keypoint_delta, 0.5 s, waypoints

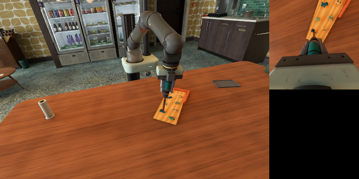R 130 355 554, -5 99 9, 100 5 1, 33. Base. Camera 522, -4 53 85, 100 8 0

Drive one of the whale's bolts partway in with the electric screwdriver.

R500500498515502484489498516
